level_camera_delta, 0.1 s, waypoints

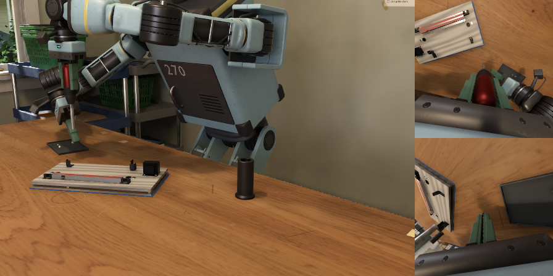R -407 357 1318, 38 84 -39, -36 53 77, 2. L -388 179 1246, -1 100 1, -77 -1 64, 33. Base. Camera 409, 0 26 97, 100 0 0

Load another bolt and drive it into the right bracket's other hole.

R503496488473467508501 L500498500500499500490 B500499500
